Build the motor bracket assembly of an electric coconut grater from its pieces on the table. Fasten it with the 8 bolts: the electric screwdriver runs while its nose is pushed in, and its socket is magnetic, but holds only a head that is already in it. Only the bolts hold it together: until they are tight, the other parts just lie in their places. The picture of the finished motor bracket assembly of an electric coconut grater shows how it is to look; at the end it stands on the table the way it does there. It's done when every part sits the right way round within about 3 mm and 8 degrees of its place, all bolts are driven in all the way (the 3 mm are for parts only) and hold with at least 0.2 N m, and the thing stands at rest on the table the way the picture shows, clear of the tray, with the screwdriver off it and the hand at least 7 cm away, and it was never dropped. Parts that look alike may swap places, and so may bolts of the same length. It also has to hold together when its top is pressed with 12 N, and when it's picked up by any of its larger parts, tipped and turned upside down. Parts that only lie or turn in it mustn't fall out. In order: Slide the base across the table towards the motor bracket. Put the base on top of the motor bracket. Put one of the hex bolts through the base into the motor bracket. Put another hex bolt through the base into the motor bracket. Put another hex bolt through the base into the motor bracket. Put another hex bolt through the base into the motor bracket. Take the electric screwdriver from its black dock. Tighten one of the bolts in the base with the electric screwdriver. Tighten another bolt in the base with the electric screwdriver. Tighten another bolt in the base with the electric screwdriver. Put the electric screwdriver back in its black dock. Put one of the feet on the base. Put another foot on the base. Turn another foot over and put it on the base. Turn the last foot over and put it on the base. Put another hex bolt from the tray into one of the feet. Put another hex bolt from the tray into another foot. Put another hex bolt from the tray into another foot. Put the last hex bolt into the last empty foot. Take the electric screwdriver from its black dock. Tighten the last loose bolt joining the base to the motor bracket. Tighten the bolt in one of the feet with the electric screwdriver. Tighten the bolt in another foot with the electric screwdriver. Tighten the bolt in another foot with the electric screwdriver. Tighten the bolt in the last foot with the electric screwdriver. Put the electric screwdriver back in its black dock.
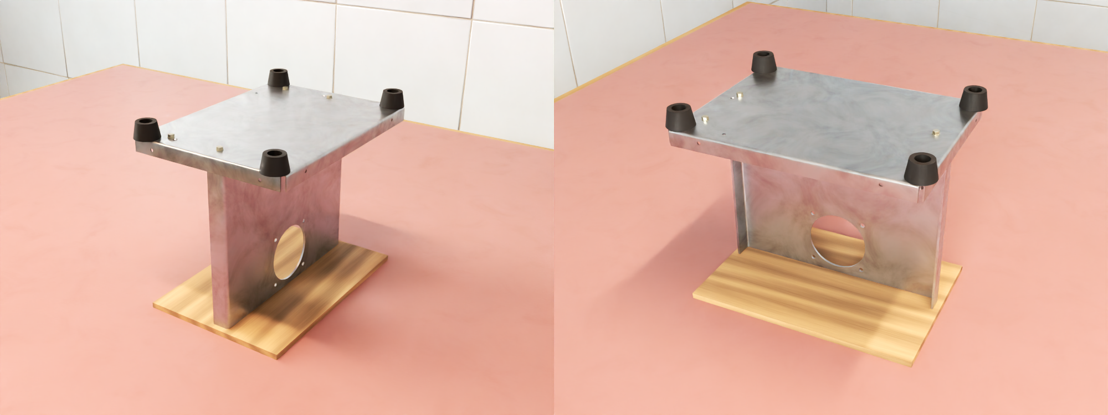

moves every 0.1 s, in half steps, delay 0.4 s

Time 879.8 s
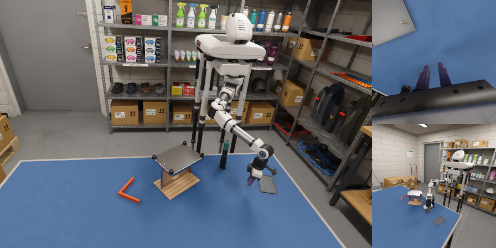C530 R612721464489599506490505401021e561642527

R565532521501434479500
R545524516501446482500
R527518512500456485500
R517510508499468489500
R509506505499480494500
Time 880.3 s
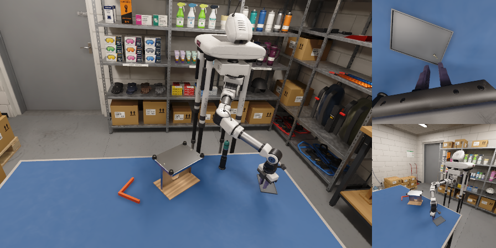C530 R634730470504600509551506414021e568650525

R503502501500490496500
hold
R500500500
hold
hold
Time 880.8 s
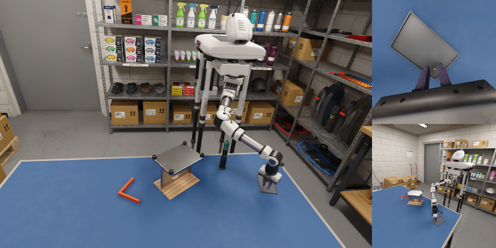C530 R638733471510599510571500430021e568653526

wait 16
R500502500500498500491
R498504501500496500500
R498508501
R498510501501496502500
R498512501
